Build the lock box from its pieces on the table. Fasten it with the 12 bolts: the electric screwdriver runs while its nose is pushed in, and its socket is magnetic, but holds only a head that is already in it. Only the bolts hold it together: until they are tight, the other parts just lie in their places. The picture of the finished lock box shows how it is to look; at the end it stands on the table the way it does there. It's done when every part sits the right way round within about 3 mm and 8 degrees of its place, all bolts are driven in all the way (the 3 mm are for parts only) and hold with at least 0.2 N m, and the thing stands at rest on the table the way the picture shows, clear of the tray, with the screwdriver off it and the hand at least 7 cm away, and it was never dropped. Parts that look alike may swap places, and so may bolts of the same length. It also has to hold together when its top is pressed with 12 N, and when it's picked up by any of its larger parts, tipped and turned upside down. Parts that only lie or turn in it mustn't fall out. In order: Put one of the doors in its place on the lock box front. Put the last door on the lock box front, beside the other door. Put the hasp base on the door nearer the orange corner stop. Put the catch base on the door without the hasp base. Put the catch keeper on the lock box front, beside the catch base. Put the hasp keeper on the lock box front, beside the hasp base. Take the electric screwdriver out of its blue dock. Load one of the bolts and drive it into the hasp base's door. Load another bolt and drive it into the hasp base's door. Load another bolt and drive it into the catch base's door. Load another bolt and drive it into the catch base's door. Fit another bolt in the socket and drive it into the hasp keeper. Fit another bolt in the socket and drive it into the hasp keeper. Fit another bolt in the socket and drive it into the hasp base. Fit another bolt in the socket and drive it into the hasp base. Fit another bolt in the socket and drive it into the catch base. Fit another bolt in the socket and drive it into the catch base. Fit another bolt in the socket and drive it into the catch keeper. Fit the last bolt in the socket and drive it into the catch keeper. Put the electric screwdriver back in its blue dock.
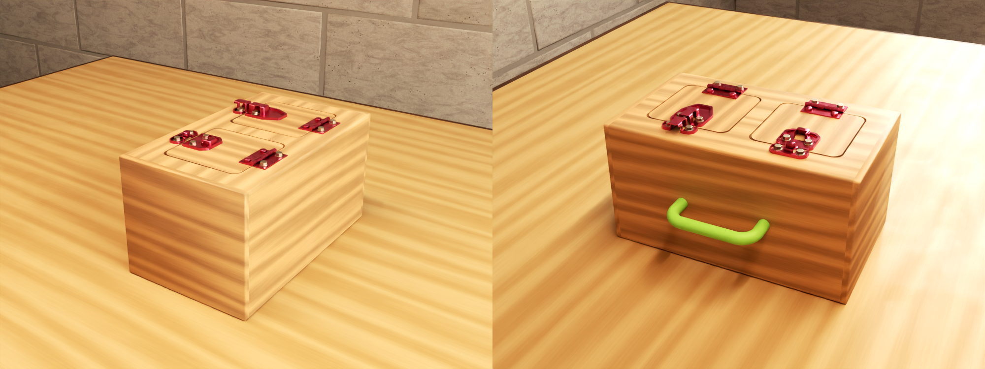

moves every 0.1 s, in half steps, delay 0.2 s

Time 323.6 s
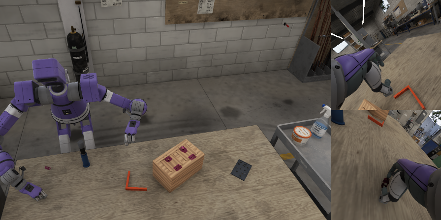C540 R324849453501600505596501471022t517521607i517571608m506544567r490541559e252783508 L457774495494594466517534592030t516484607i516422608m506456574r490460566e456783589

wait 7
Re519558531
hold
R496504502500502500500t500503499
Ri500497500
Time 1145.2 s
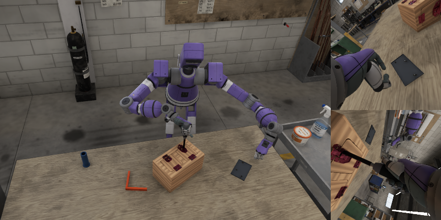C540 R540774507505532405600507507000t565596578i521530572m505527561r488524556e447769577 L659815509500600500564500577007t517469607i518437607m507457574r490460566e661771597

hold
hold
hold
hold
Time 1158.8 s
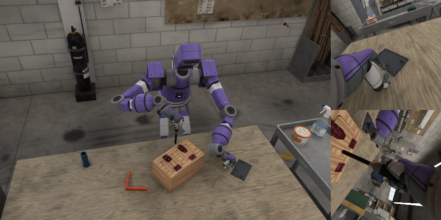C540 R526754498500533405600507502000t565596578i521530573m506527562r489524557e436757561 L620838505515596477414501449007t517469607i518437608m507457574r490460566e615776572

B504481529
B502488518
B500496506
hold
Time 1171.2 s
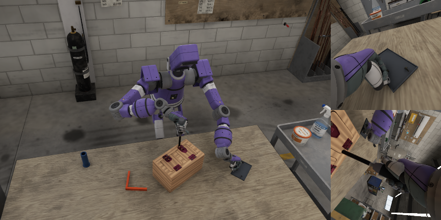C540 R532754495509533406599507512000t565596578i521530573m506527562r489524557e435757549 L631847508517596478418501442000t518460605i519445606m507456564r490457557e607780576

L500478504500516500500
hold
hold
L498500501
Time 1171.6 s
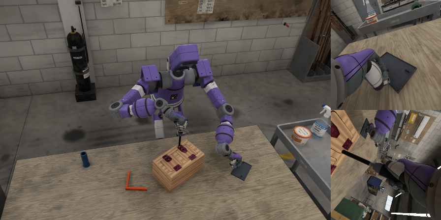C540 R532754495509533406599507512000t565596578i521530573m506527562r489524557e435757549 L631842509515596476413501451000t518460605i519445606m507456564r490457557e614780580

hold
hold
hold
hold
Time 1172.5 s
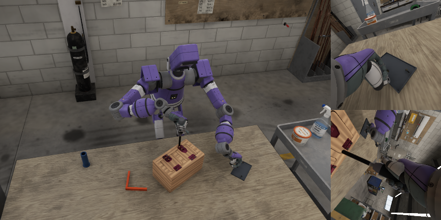C540 R532754495509533406599507512000t565596578i521530573m506527562r489524557e435757549 L631842509514596476413501451000t518460605i519445606m507456564r490457557e611784581

Le479524507
hold
hold
hold
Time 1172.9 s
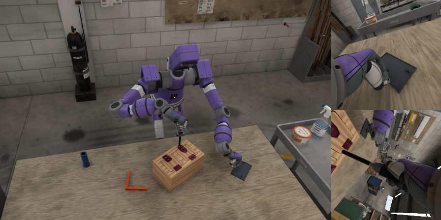C540 R532754495509533406599507512000t565596578i521530573m506527562r489524557e435757549 L631842509514596477413501451000t518460605i519445606m507456564r490457557e608789582

hold
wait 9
R504498503503502501500 L502494504500508500500
R509498509504504500500 L502484508500522500500
R519498518509510500500 L501478511500534500500
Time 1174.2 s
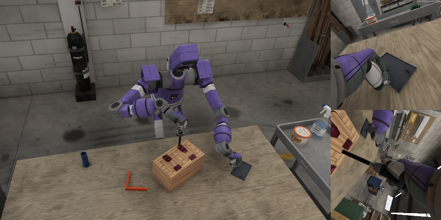C540 R532754495509533406599507511000t565596578i521530573m506527562r489524557e436757549 L631842509515596476412501452000t518460605i519445606m507456564r490457557e609789583

R532496525512516501500 L499476512500538500500
R544500533516520501500 L499476512500536500500
R549506539522526499500 L499476512500536500500
R553514542523530498500 L501476513500538500500
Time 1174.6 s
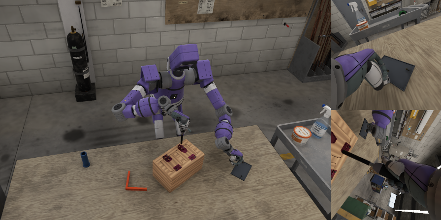C540 R537754499500539408600507503000t565596578i521530573m506527562r489524557e446757543 L630837511509596473403502475000t518460605i519445606m507456564r490457557e618791592

R550524541522532496500 L501478513500536500500
R546536536522532496500 L500478513500536500500
R540546530522530496500 L497484517501536502500
R538552529523530493500 L498488519500538500500
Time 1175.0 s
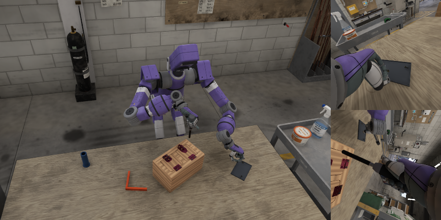C540 R547759508482554417598506483000t565596578i521530573m506527562r489524557e467758535 L630832513502596472400502502000t518460605i519445606m507456564r490457557e627789601

R538554529523530492500 L498494523500538500500
R538558529522530490500 L497496526500538500500
R536556530521530488500 L497498526500536500500
R533554529521530488500 L497500526500536500500
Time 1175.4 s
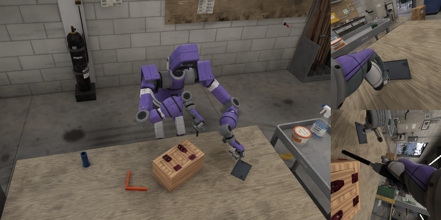C540 R554771514468567433592505462000t565596578i521530573m506527562r489524557e483764536 L629830518494596473405502530000t518460605i519445606m507456564r490457557e634787611

R535556528521530488500e549516510 L496500529501538502500e534470548
R537556527518530487500e537500505 L497500526499536503500
R534556526517530485500e533496505 L497502526498536501500
R532556525517530483500e527498505 L498506523500536500500
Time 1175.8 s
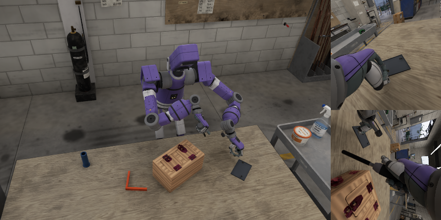C540 R561784521462579452582505442000t565596578i521530573m506527562r489524557e494768538 L628830524487596476416502555000t518460605i519445606m507456564r490457557e641782621

R531558523516530482500e524500504 L498510519500538500500
R527562520515530480500e518502505 L498516514500538500500
R522564519515530480500e511510506 L500520513500538500500
R518566516512530479500 L501522511500538500500
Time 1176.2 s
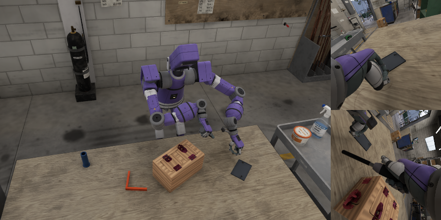C540 R568797527463588471567504426000t565596578i521530573m506527562r489524557e499769539 L627832528481596480435503576000t518460605i519445606m507456564r490457557e645776629

R516566515510530480500 L500526509501536502500
R515566513510530480500e504548522 L499524507499536503500
R516568515510530478500 L500524509498536501500
R515568513507528477500 L500524509500536500500
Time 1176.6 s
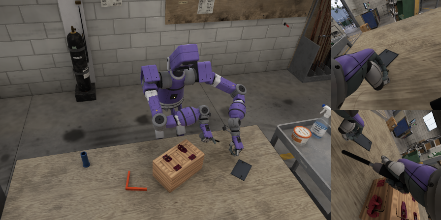C540 R573812531472595487548503412000t565596578i521530573m506527562r489524557e501777543 L626837531476596487459502591000t518460605i519445606m507456564r490457557e647773631

R513568514507528477500 L498524510500536500500
R514568516504530476500e498546529 L499524507500536500500
R516568515502530477500 L499524507500534500500
R514570516501528478500 L499522507500530500500
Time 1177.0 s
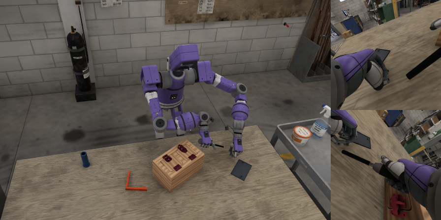C540 R576828534486599498528502404000t565596578i521530573m506527562r489524557e501788549 L626842533473596494484502599000t518460605i519445606m507456564r490457557e647772629

R511566515501526479500 L499522507500524500500
R510558513501522482500 L500520504498516501500i500503499
R509546509500518485500e501522522 L499516503500510500500
R505534506498512490500 L498512501
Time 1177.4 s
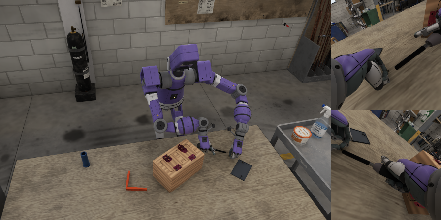C540 R580843537501600501507501400000t565596578i521530573m506527562r489524557e502797557 L626847535472596499505502600000t518460605i519445606m507456564r490457557e646774628

R501522502 L500508500
R499514503
R500508500
hold
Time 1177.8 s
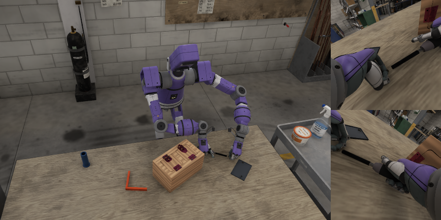C540 R581850539507600500500500400000t565596578i521530573m506527562r489524557e502799560 L626849535472596500508502600000t518460605i519445607m507456564r490457557e645775627

R500500500500500500500r500502496
L498504501
hold
hold
hold
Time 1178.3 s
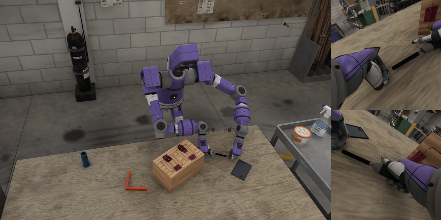C540 R581851539508600499500499400000t565596578i521530573m506527562r489524557e502799560 L626849535472596500508502600000t518460605i519446607m507456564r490457557e645775627

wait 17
Lt500498500
hold
hold
hold
hold
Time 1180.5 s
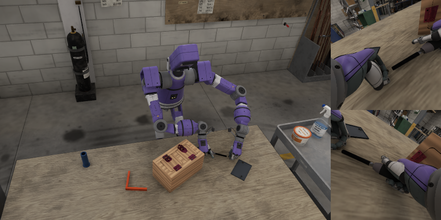C540 R581851539508600499500499400000t565596578i521530573m506527562r489524557e502799560 L626849535472596500508502600000t518460605i519446607m507456564r490457557e645775627

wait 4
R502500499i500502498m500502500r500502501 Lt500499500i500502499
R504500500i500502497m500503499r500503500 Lt500500499i500501500
R507500501i500501496m500503498r500503499 Lt500501500i500499500
R509498500i501501495r500503498
R509498500i501500494m499503496r500502496
R509498500i500499493r500502492
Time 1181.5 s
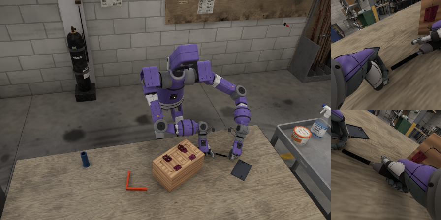C540 R582851539508600499500499400000t565596578i521531574m506528563r489525559e503799560 L625849535472596500508502600000t518460605i519445607m507456564r490457557e645775627

R506498499i500499493
R504498500m500503496
R504498500r500503494
R506498499 Lt500501501
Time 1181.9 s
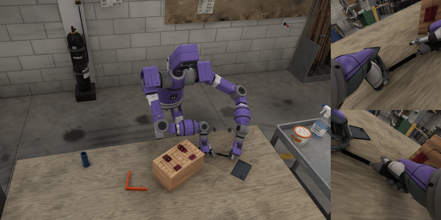C540 R584851539508600499500499400000t565596578i521530573m505527562r489524557e504799560 L625849535472596500508502600000t518460605i519445606m507456564r490457557e645775627

R505498497 Lt499498502i500503501m499501510r500502509
R507500497e508488494 Lt499502502
R508500498 Lt500498499i500502499
R510498502e511486490 L499506503500500500500m500499502r500500501
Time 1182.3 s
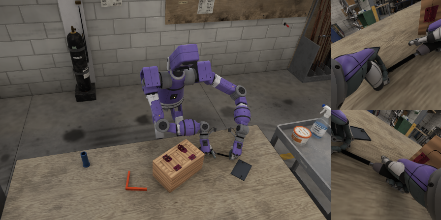C540 R585851538508600499500499400000t565596578i521530572m506527561r489524557e505798560 L626849535473596500508502600000t518460605i519445607m506457569r490459561e645775627

R511500504 Lt501496498i501503498m500499499
R513498499 Lm500500498r500500498
R513498499 Lt501496499i501505498m500500498
R514498502 Lt501496499r500500498
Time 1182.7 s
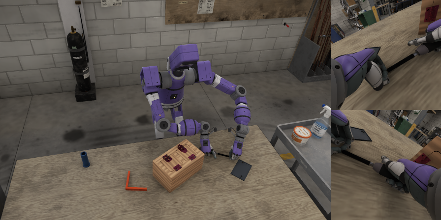C540 R586851538508600499500499400000t565596578i521530572m506527561r489524557e507796559 L626849535473596499507503600000t517460605i519445607m506456572r490459565e645775627

R512498503 Lt502496499i501506498m500500498
Lt502495498i501506497
L492504502t501498499i501503498m500500499
R501498502 Lt499500500i500500499m500500501r500500501
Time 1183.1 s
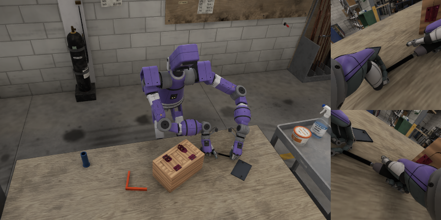C540 R588851538508600499500499400000t564596578i521530572m506527561r488524556e508796559 L627849535473596499507503600000t517459605i519445607m506456570r490459563e646775627

R495498503 Lt500501500i500499500
R490500502 Lt500502500i500498500
R486500502 Lt500503500i500497500
R481498502 Lt500504500
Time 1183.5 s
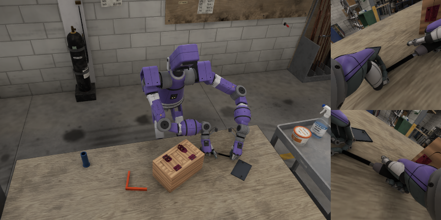C540 R586851538508600499500499400000t565596578i521530572m506527561r489524556e507797559 L626849535473596499507503600000t517459604i519445607m506456571r490459563e645775627

R479496503e482498491 Li499497501
R481496502 Lt500503501
R487496501 Lt500503501
Li499498501
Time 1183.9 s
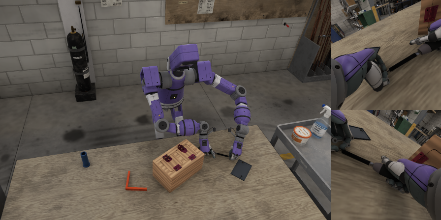C540 R583850539508600499500499400000t565596578i521530572m506527561r489524557e503797558 L625849535473596500507503600000t517463604i519443606m506456571r490459563e645775627

Lt500502502i499497501
hold
hold
Li500499501
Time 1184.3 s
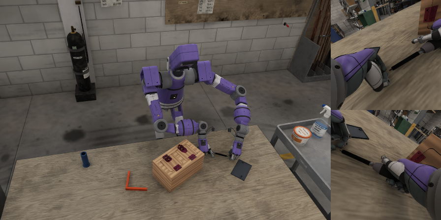C540 R581850539507600499500499400000t565596578i521530572m506527561r489524557e502797558 L625849535473596500508503600000t517464604i518441607m506456571r490459563e645775627

hold
Li500500501
Lt499501501
hold
hold
Lt499500501
Li500501500
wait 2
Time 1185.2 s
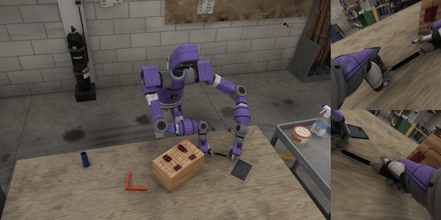C540 R581850539507600499500499400000t565596578i521530572m506527561r489524557e502797557 L625849535473596500508503600000t517463605i519441607m506456571r490459563e645775627

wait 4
Li501501500
hold
hold
hold
Li499500500
hold
hold
Li500499500
Lt499500500
hold
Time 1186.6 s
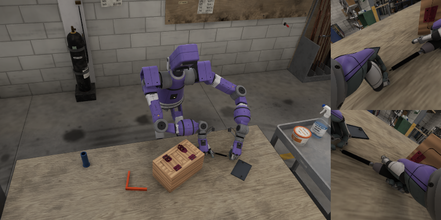C540 R581850539507600499500499400000t565596578i521530572m506527561r489524557e502797557 L625849535473596500507502600000t517463605i519441607m506456571r490459563e645775627

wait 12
Lt499501501
hold
hold
hold
hold
hold
hold
R497496499 L500502500t499505502i499496500m500500501r500500501
R493494499 L500498500t499506502i498495500m500500502r500500502
R493482499 L504490498500502500500t500506502m500500502
R494466501 L507478497499502498500i500499501m500500502
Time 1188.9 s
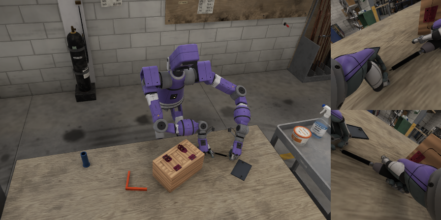C540 R581850539507600499500499400000t565596578i521530572m506527561r489524557e502797557 L625849535473596500508502600003t516466605i518438607m506456572r490460564e646775627

R498450501 L517466490500504496500r500500501
R500438500501496502500e504476480 L526456481499508494500t501500500m500500501e507480486
R503432496500492504500 L538448469499514489500
R502432495500486509500 L550444461500518485500
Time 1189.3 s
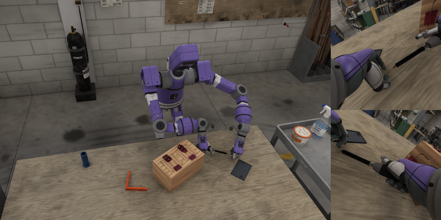C540 R580840539507600500501500400000t565596578i521530572m506527561r489524557e501794554 L629842533475597501511502599008t517469607i518437608m506457574r490460566e647772626

R499440494501480513500 L556442459500520485500
R496446491500474515500 L562438458497520484500
R491452491499470516500e495460469 L560438459497520484500
R489456492498468519500 L561440461497520484500
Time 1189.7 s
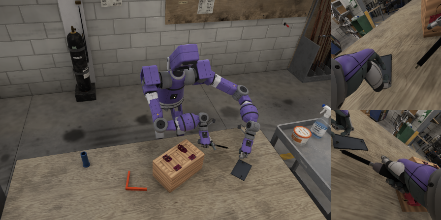C540 R579827538499600500516500401000t565596578i521530572m506527561r489524557e502787549 L641830524487599502525501597007t517469607i518437608m506457574r490460566e646769617

R488458492498468519500 L555446466498518486500
R489456492495468518500 L546454472496516486500
R489456492494468516500 L534466478498512490500
R489456494494468516500 L522478485499508494500
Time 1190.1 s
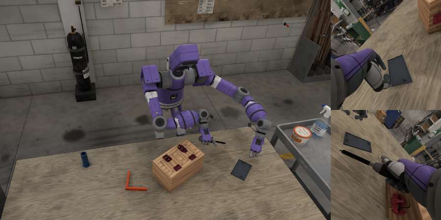C540 R576818536485599495539501408000t565596578i521530572m506527561r489524557e500779544 L653818516497600501539500592007t517469607i518437608m506457574r490460566e643765607

R488458492492468517500 L512488492
R488458492492468515500e486458480 L505496497499500498500
R488458492492468515500
R486458493489470514500
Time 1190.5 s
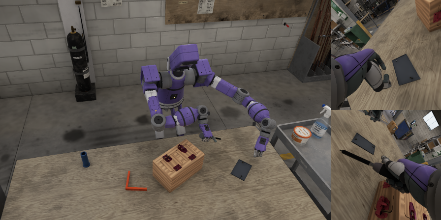C540 R573809534476596484560502420000t565596578i521530572m506527561r489524557e498771539 L657815514500600500542500591007t517469607i518437608m506457574r490460566e642763602

R487460495489470514500
R487460495488468512500
R485458492488468512500
R484460490488468512500
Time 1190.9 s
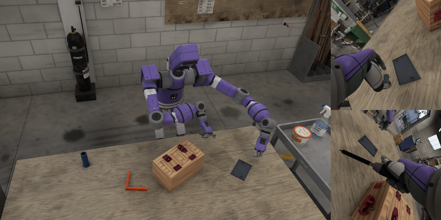C540 R570800532471591469577502436000t565596578i521530572m506527561r489524556e494763536 L657815514500600500542500591007t517469607i518437608m506457574r490460566e642763603

R483464488487468510500
R481464487486468509500e462464489
R480464485484470508500
R480466485484470508500
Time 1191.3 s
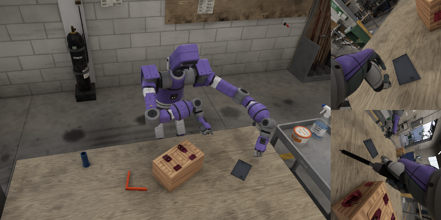C540 R567792528474584453590504457000t565596578i521530572m506527561r489524557e487756534 L657815514500600500542500591007t517469607i518437608m506457574r490460566e642764603

R480466485485468507500
R480466485485468505500
R478464486484468503500
R478466486484470503500
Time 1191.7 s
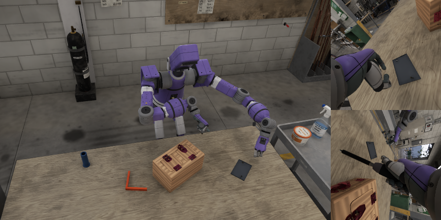C540 R563784524483576437598505479000t565596578i521530572m506527561r489524556e477750533 L657815514500600500542500591007t517469607i518437608m506457574r490460566e642764603

R477464484483468501500e438474509
R478464481483468501500
R476464482483468501500
R477466484482468499500
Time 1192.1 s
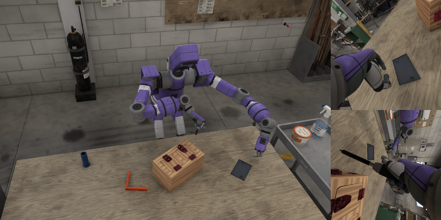C540 R558776521498566425600505502000t565596578i521530572m506527561r489524556e464746535 L657815514500600500542500591007t517469607i518437608m506457574r490460566e642764603

R477466484483468497500
R475466481483468497500
R475470479485468496500
R472476478484468494500
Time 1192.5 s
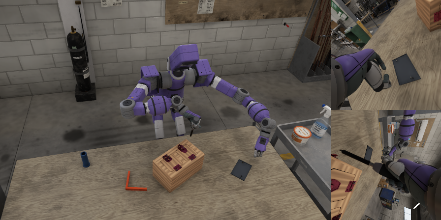C540 R554769517518555418597506525000t565596578i521530572m506527561r489524556e450743539 L657815514500600500542500591007t517469607i518437608m506457574r490460566e642764603

R468484475484468494500
R468490473484466494500
R469498472486468493500e451480536
R470506474488472492500
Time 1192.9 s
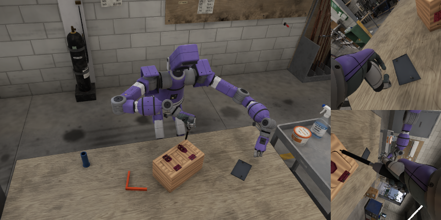C540 R549765511540543419588507547000t565596578i521530572m506527561r489524556e436742547 L657815514500600500542500591007t517469607i518437608m506457574r490460566e642764603

R473508475489476492500
R480510481492482493500
R490506487494490496500e492506506
R495508494497494499500
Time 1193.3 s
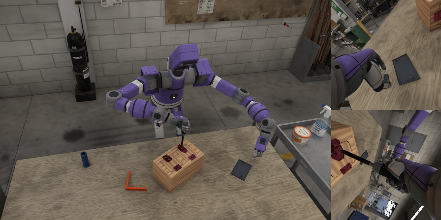C540 R544766507556534424579507561000t565596578i521530572m506527561r489524556e430739553 L657815514500600500542500591007t517469607i518437608m506457574r490460566e642763603

hold
R499502503
hold
hold
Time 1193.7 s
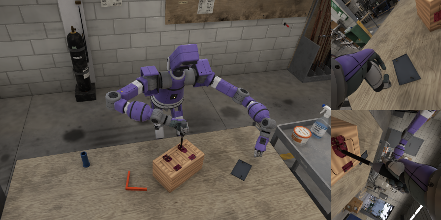C540 R543767506558532425577507563000t565596578i521530572m506527561r489524556e429741553 L657815514500600500542500591007t517469607i518437608m506457574r490460566e642763603

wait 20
R501502497
R502504495
R503506496
R502508499
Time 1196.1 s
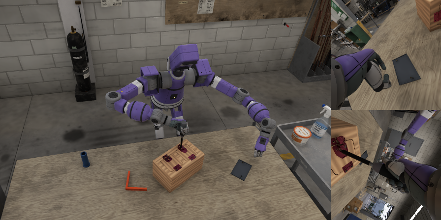C540 R543768505558533425577507563000t565596578i521530572m506527561r489524556e429742553 L657815514500600500542500591007t517469607i518437608m506457574r490460566e642764603

R500508500
R500508500
R500506500
R500504500
